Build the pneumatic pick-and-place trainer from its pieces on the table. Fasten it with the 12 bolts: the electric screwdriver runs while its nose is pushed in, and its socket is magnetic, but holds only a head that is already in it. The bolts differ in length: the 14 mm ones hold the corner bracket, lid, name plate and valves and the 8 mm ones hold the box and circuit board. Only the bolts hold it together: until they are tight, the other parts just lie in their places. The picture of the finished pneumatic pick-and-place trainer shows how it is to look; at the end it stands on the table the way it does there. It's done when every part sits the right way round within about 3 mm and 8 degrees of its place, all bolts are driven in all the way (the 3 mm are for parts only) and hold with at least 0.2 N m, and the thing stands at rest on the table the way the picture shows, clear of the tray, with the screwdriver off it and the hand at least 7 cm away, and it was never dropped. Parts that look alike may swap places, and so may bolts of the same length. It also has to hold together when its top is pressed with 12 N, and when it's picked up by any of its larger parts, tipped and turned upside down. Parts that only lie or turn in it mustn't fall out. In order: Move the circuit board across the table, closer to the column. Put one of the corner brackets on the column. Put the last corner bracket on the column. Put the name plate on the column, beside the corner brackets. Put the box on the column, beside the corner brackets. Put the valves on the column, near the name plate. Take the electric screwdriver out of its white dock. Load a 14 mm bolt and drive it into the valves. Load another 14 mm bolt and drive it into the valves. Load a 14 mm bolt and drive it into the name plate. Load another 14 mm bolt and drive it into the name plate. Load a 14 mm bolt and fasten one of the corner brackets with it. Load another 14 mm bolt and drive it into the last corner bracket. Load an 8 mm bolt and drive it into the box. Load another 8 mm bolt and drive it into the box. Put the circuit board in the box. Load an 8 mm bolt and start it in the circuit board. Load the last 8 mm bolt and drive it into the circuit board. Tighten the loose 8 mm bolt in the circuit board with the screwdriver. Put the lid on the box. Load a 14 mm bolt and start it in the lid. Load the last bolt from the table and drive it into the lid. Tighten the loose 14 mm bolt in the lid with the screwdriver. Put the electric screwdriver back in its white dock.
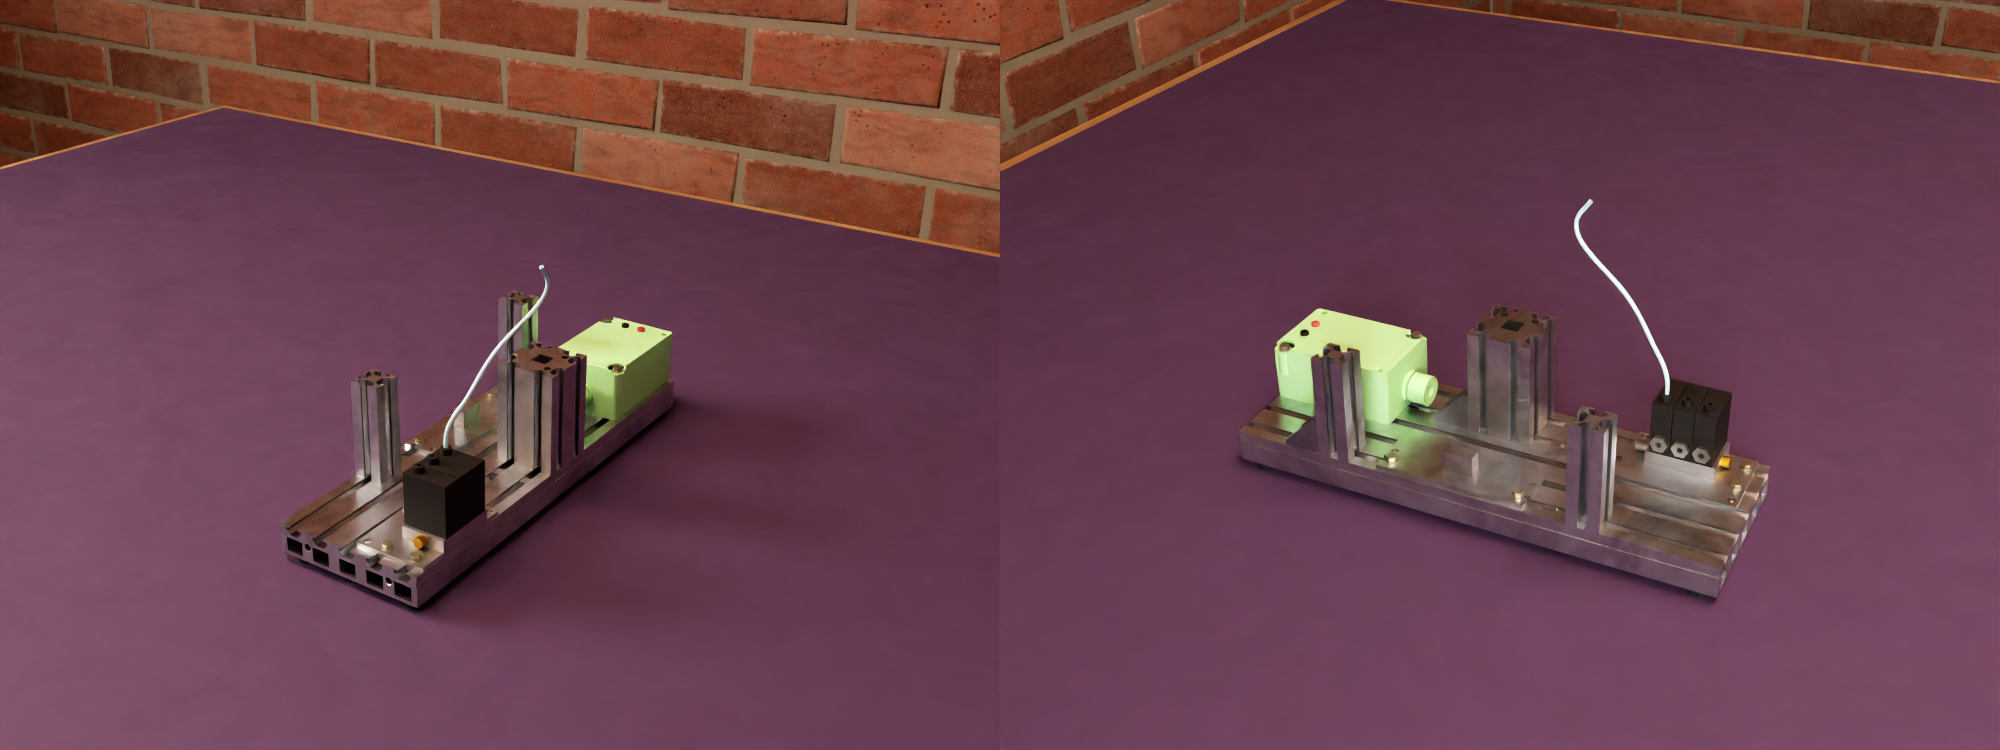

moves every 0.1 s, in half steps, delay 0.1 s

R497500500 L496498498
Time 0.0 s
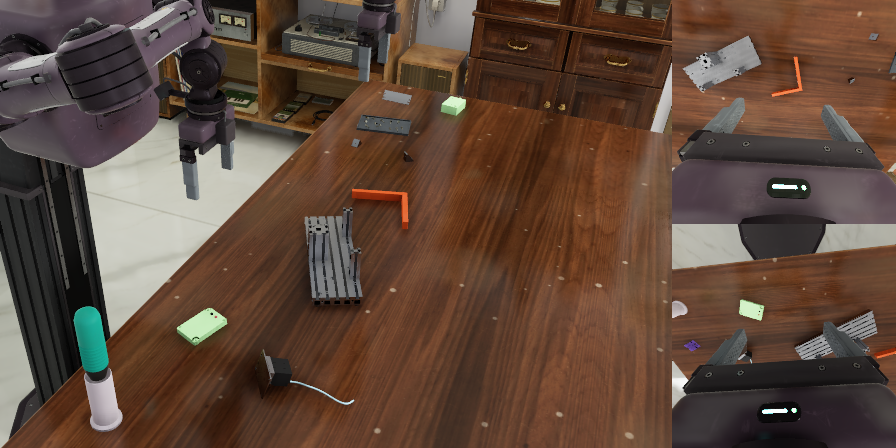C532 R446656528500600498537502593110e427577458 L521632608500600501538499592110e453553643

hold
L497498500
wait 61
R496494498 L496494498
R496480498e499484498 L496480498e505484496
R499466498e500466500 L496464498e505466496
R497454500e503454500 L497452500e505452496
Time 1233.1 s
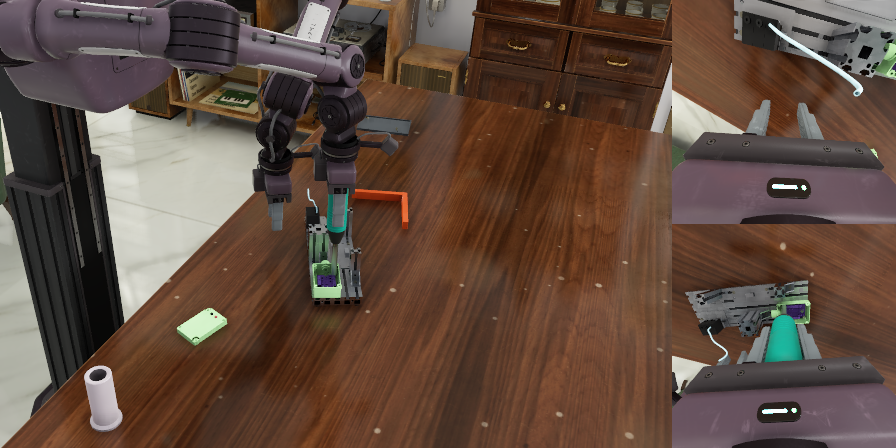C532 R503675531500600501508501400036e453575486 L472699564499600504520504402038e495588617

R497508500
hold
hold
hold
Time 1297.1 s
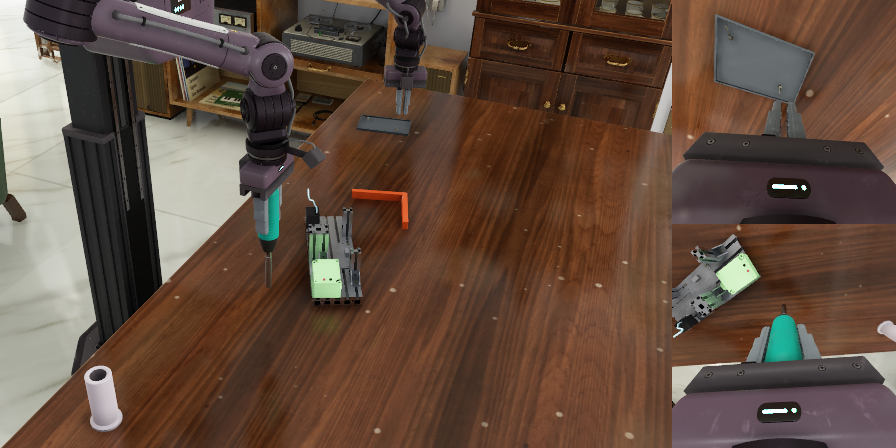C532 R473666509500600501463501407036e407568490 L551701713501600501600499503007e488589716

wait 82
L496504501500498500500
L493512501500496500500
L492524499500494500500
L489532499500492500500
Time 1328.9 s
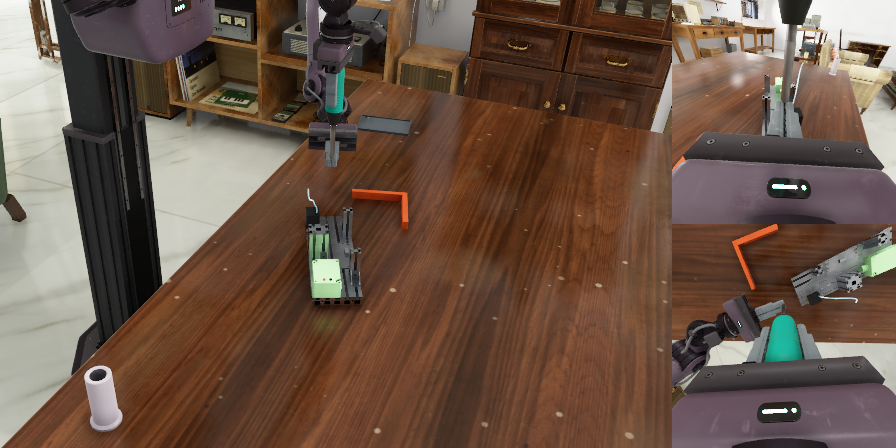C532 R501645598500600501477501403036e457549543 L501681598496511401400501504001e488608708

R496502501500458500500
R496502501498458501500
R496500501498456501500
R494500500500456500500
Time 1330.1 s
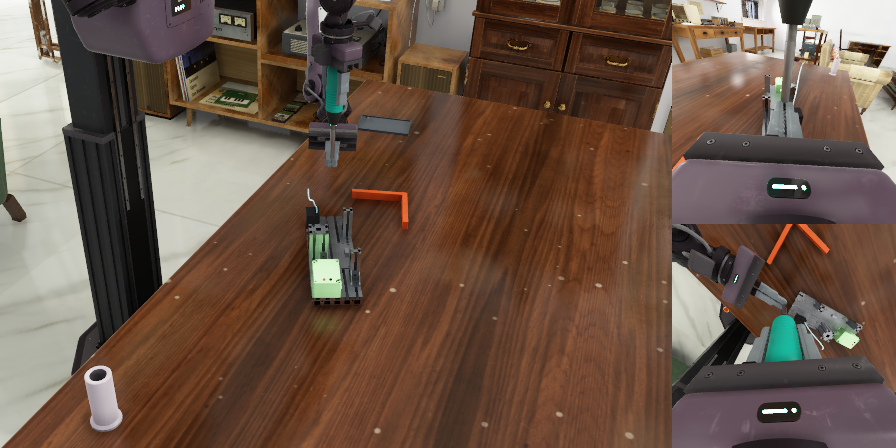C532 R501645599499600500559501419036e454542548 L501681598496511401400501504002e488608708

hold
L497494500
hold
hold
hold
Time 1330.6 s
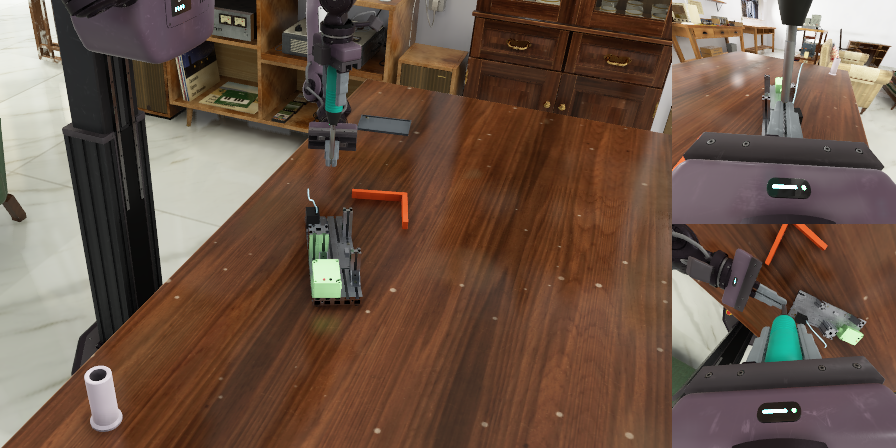C532 R501645599499600501555501416036e454542548 L501681598496512401400501504002e488608708

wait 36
L497494500
hold
L499494498499500498514
L499496498497500500510
hold
hold
L497494500
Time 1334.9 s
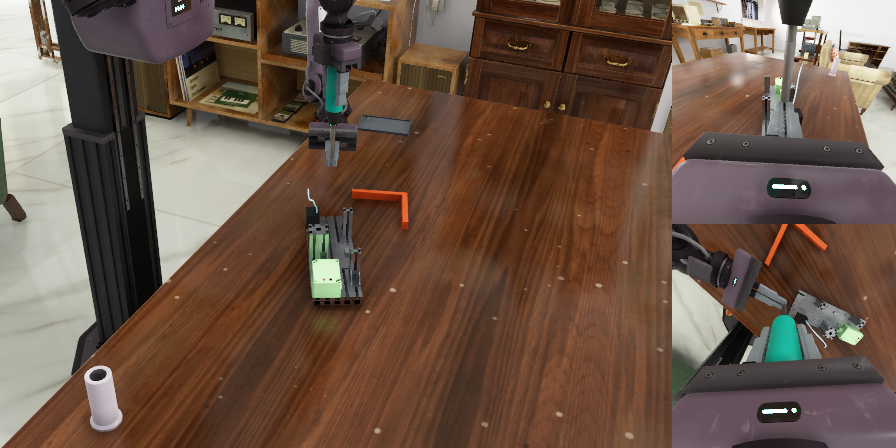C532 R501645599499600501555501416036e454542548 L501681598496511401400501504002e488608708

L496498501500500500500
hold
hold
hold
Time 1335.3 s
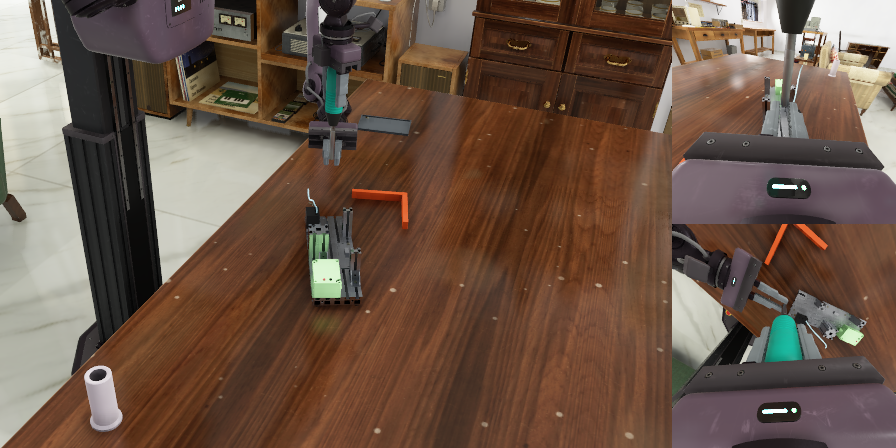C532 R501646599499600500555501416036e454543548 L501680598496510401400501504012e488608708

hold
hold
L497502505
L497508515500500500497
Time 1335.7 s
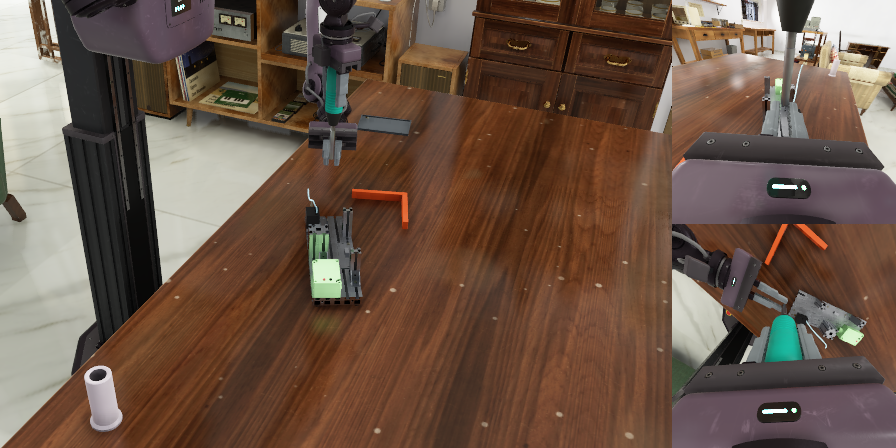C532 R501646599499600501555501416036e454543548 L501681598496510401400501504012e488608708

R497496490500502500500 L500510534503500500500
R499498477500504500500 L500508552507500502500
R501500452500508500500 L507508573517498504500
R502502425500512500500 L516512589526498506500
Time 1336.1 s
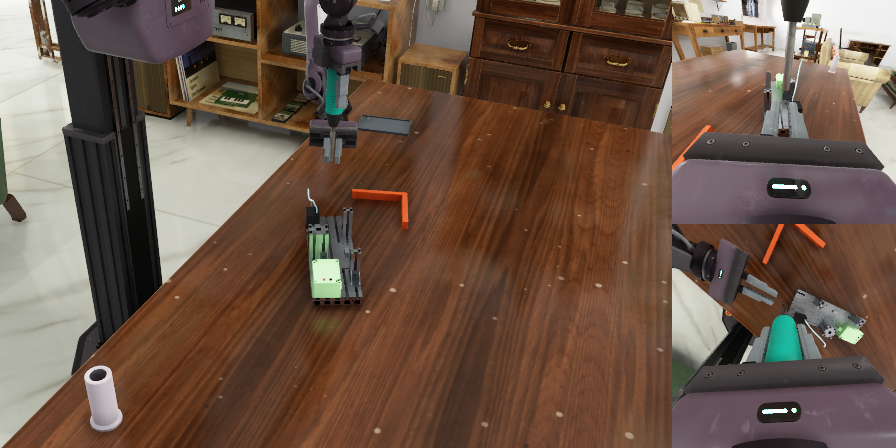C532 R501646597499600500554501416036e454543546 L501683605496513401400500504012e486606712

R502504407502516499500 L520516597531498508500
R501504397500518500500 L517518596532498510500e462454551
R503502392500518500500e475500450 L517520596533498508500
R502500395500518500500 L519518599533496508500
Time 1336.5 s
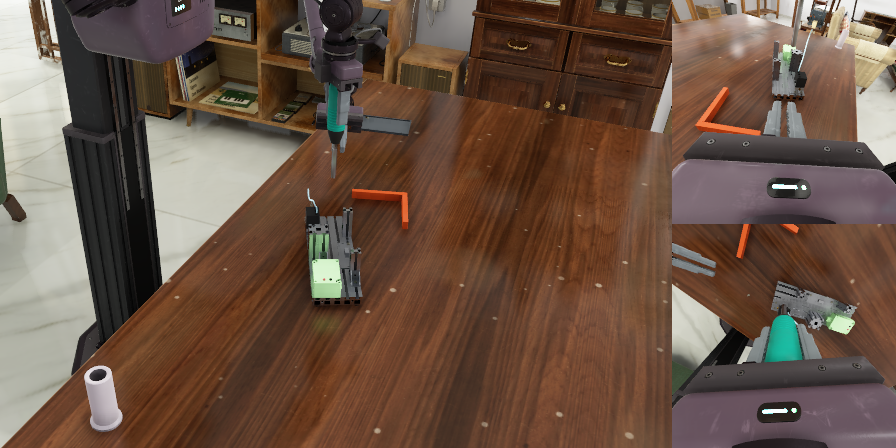C532 R502648577499600501544501410036e450543534 L505687626497534406400494501008e479595724

R503502400499518498500 L520516597533496508500
R505504398499518498500e480524449 L518516598533496508500
R504504397500520500500e480538443 L519516599533494508500
R502506395500520500500 L521518598535494507500
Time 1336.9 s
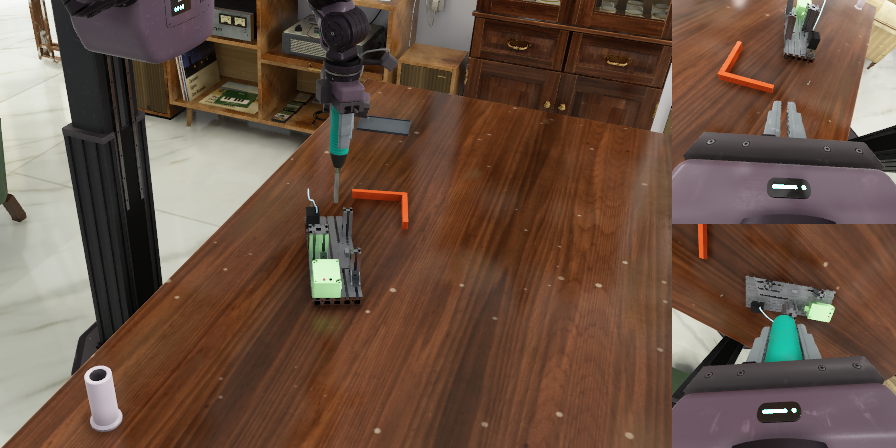C532 R504649555500600501531501405036e443545522 L510691649497556417401488495008e471586731

R501506397500518500500e479536457 L521516598535494507500
R502506398499518498500 L522514600534492505500
R503514405499516498500 L522514600534492505500
R505518414500514500500e497536479 L521516601534492505500
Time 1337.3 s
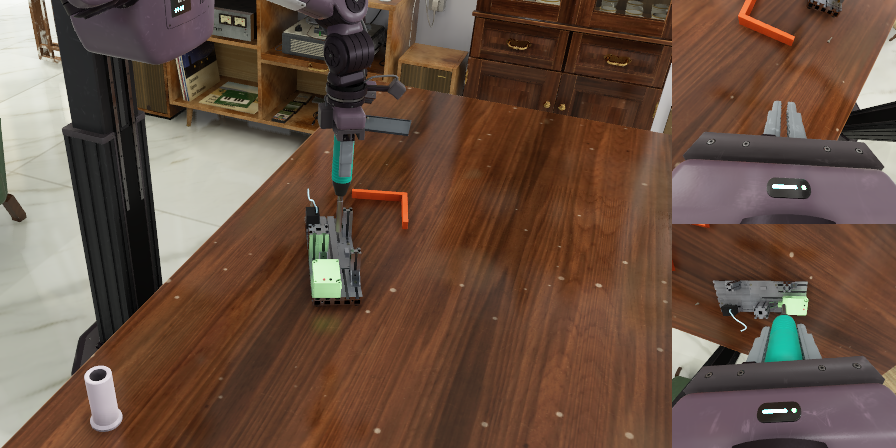C532 R505651531500600501516501401036e437552511 L515695671498575434402485486008e465584734

R503532439498510501500 L521516601534492505500
R500546469500506500500 L521514601535492504500
R498542491 L519512602534490503500
R496528498499500498500 L516510602534490503500
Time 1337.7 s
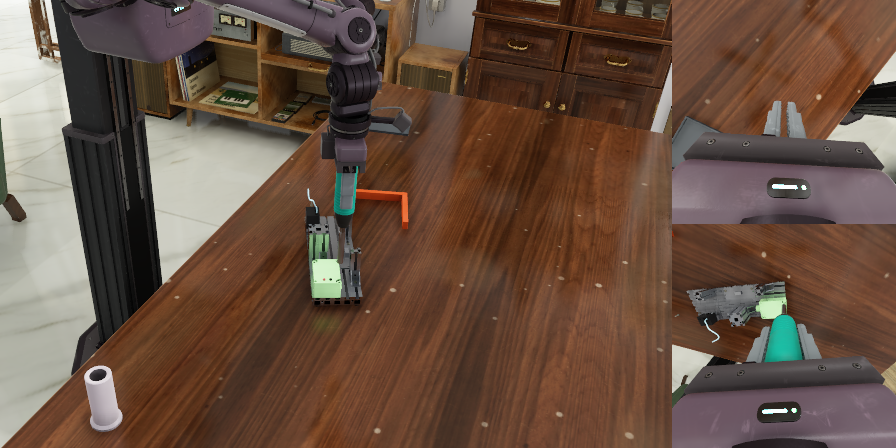C532 R506659518499600501508501400036e437560507 L520698694498590456404486475008e465583735

R497512500 L516512605535490501500
R496502501 L519514602534490500500
R497498500 L520516597533490501500
L519516589531490500500
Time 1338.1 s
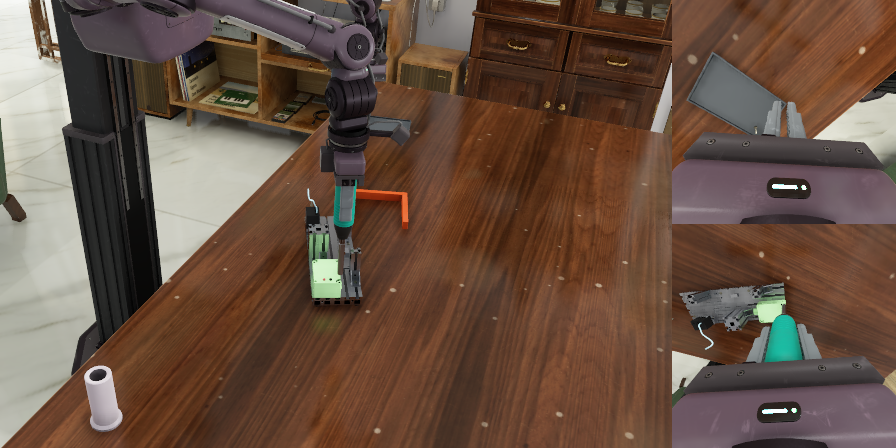C532 R506663518500600500508500400036e438562507 L524701717500598479407492465008e466583734

L514518572526492499500
L507520552518496500500
L503520529
L499520508
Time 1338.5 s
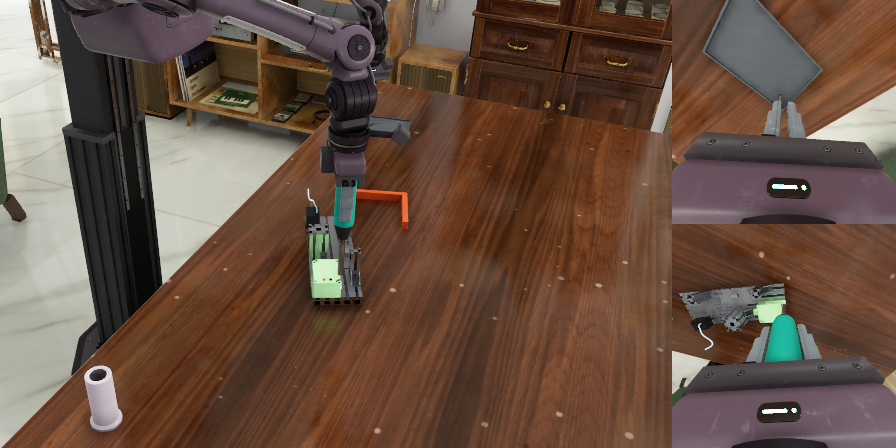C532 R506664518500600501508501400036e438562507 L528706734500600498409499459008e471585731

L497512500
hold
L497498500
hold
hold
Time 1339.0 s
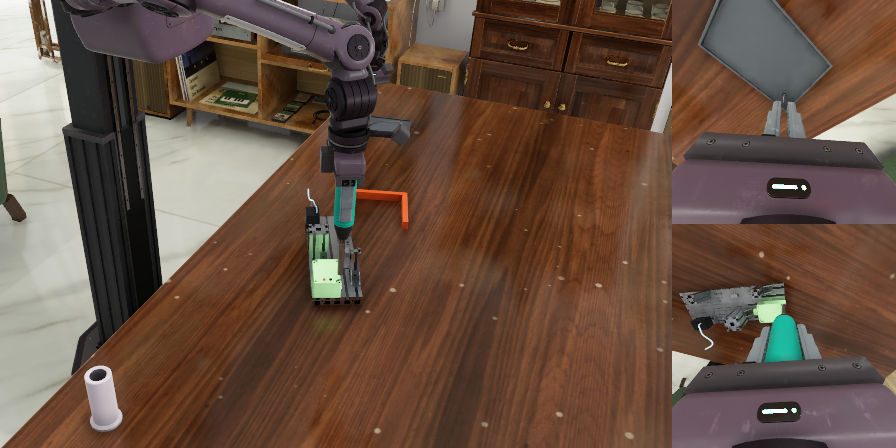C532 R506663518500600501508501400036e438562507 L528709735500600499409499459008e473586729

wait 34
R496498501e503514500
R496500501
R494500500
Re504510499
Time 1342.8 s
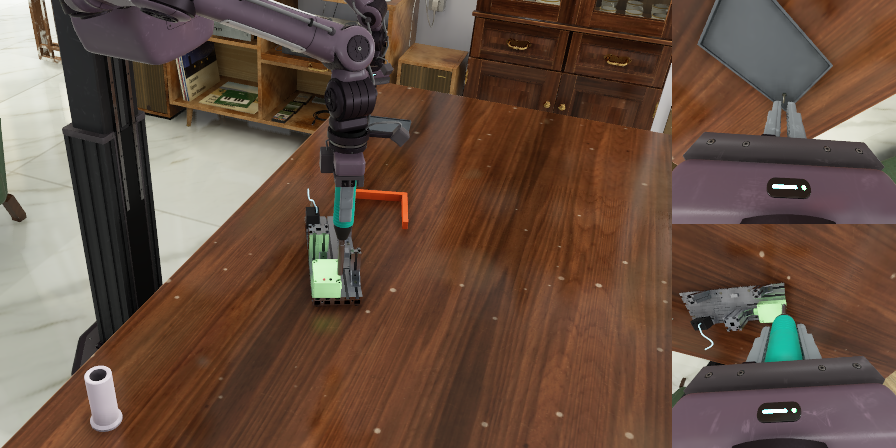C532 R506664518500600500508501400036e437564506 L528709735500600499409499459008e473587730

hold
hold
hold
hold
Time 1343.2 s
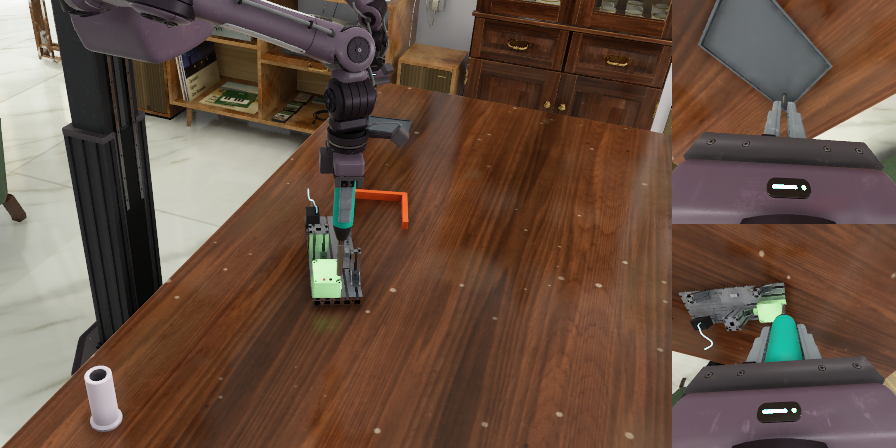C532 R506664518500600500508501400036e437565506 L528709735500600499409499459008e473586729

R497496500
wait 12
R497498500
R497500500
R496502498
R494502500
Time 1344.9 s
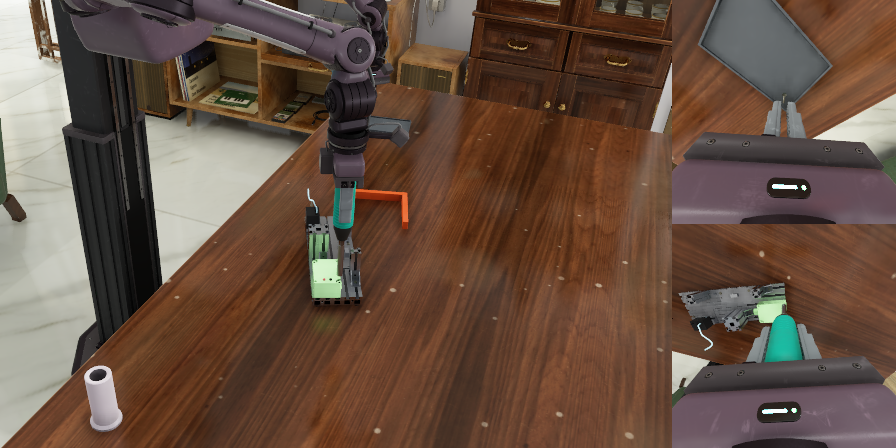C532 R506664518500600501508501400036e437565506 L528709735500600499409499459008e473586729

R494502500
R497502500
hold
hold
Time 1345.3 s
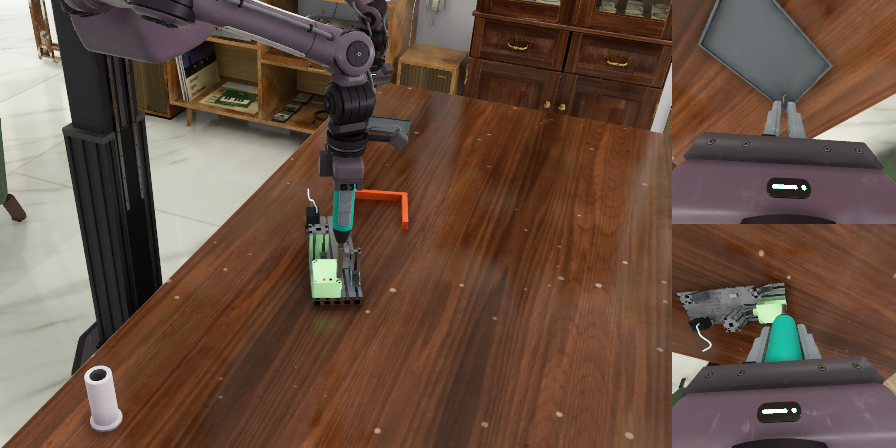C532 R505666518500600500508501400036e438566506 L528709735500600499409499459008e473586729

hold
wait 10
R497500500
R497504500
R499504498
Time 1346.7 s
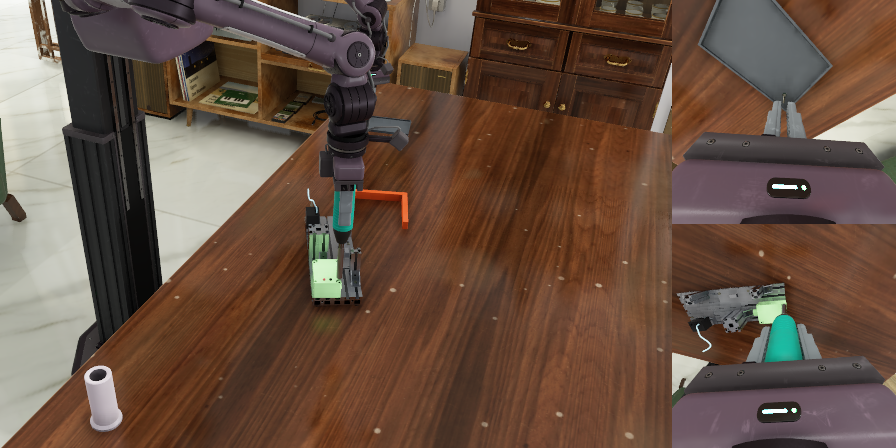C532 R506666518500600501508501400036e438566506 L528709735500600499409499459008e473586729

R499500498
R497498500
hold
hold
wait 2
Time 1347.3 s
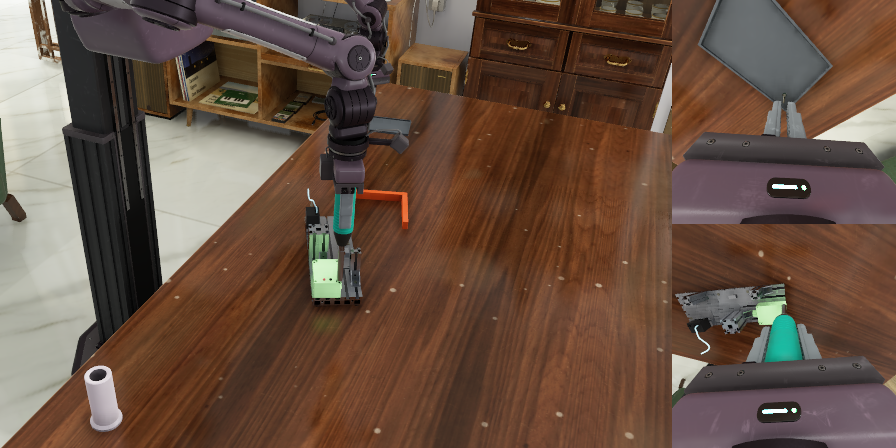C532 R506667518500600500508501400036e438566506 L528709735500600499409499459008e473586729

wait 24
L499498498500500500504
R497498500 L500500494
R497502500 L501506489503498500500
R497506500 L504512486
R496506498 L504518486
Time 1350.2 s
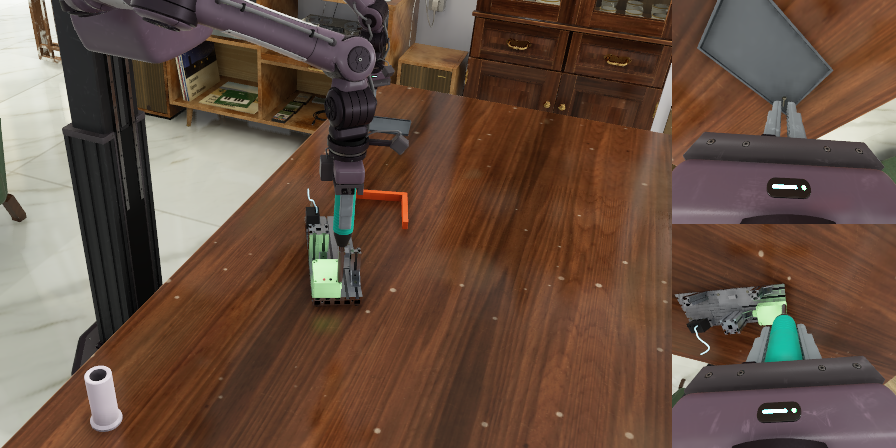C532 R506668518500600500508501400036e438567506 L529711733500600500409499458010e474587729

R496502498 L501516492
L499512496
R497500500 L497508500
L497504500
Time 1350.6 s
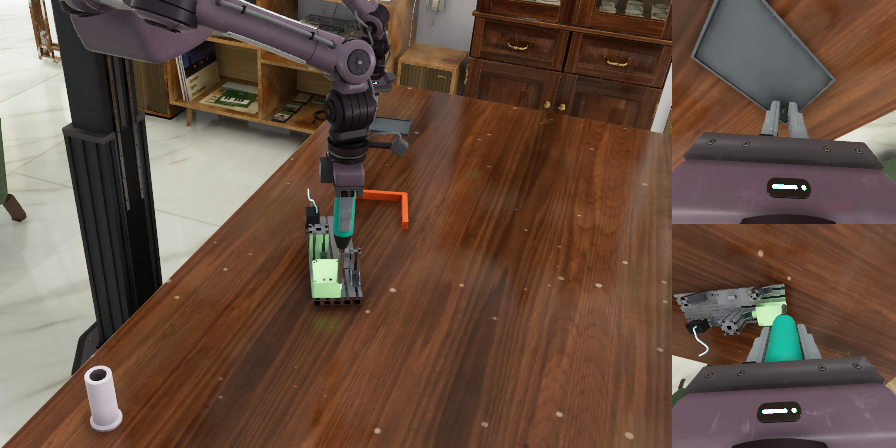C532 R506669518500600501508501400036e438567506 L529714732499600500409499458012e477589726

L499500498
L499498498500500500495
R496498498
R497492500
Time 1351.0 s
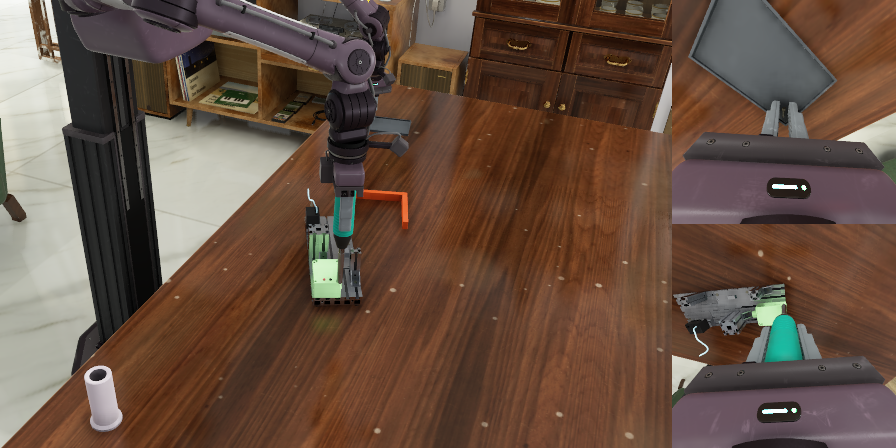C532 R506669518500600500508500400036e439567506 L529715732499600500409499458012e477590726

R497490500
R497490500
R497492500
hold
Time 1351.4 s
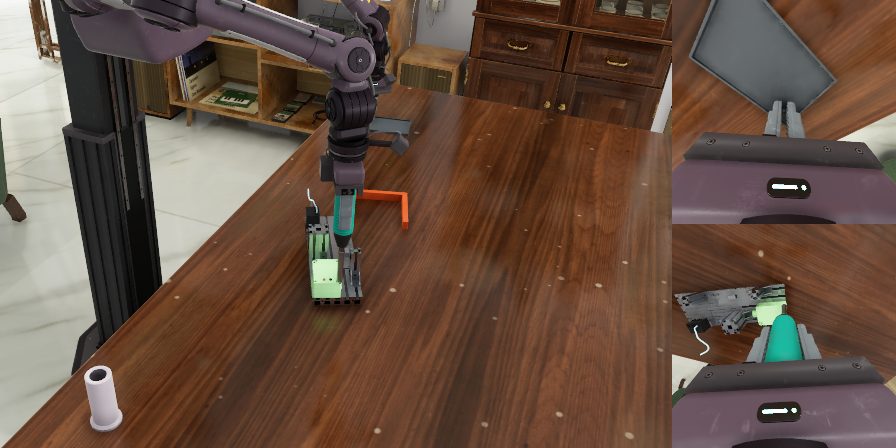C532 R506668518500600500508501400036e438567506 L529715732499600500409499458006e477590726

hold
hold
L497492497
L499484496
L504484489
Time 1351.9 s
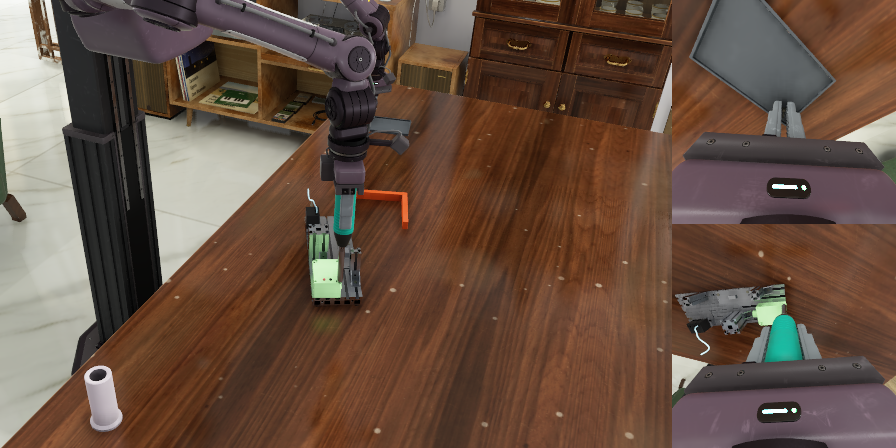C532 R506668518500600501508501400036e438567506 L529714732499600500409499458006e477589726

L510490481
L510498481
L505504485
L501508492
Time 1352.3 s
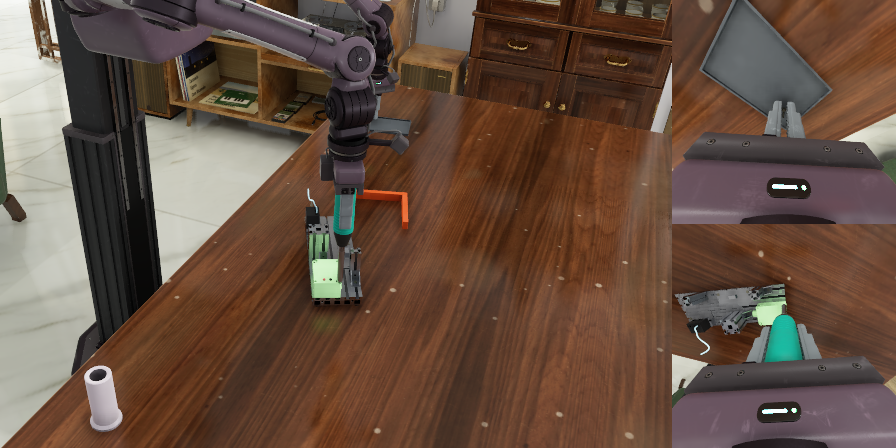C532 R506668518500600501508501400036e438567506 L532713729499600500409499458006e478589726

L499508498
L497504500
R496496498 L496500498500500500505
hold
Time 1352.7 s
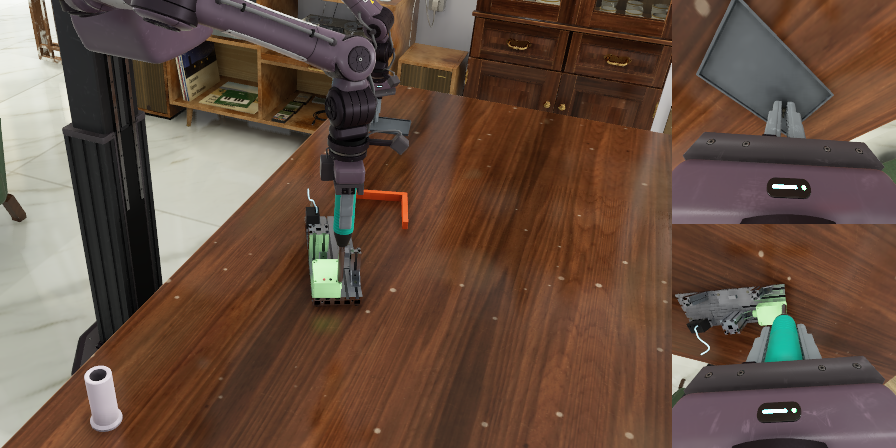C532 R506668518500600500508501400036e438567506 L532715728499600500409499458006e479590725

hold
hold
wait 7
L497492500
L497484500
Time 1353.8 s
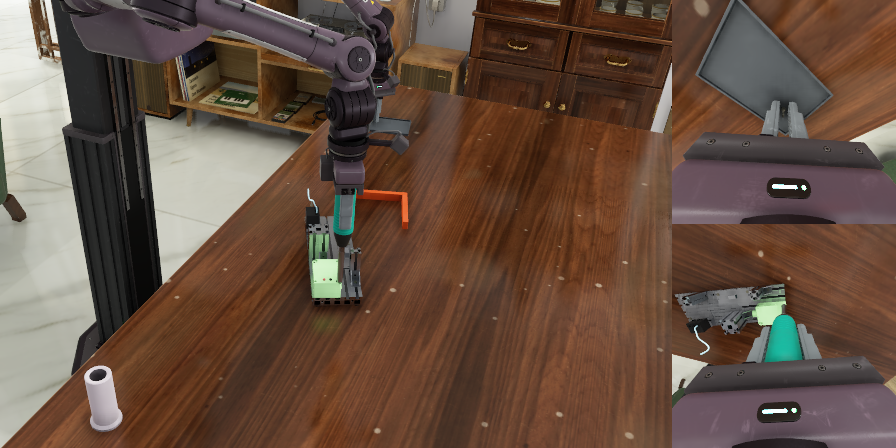C532 R506668518500600501508501400036e438567506 L532715728499600500409499458011e479590724

L497478505
L492476515499500498503
L489480518
L490486513
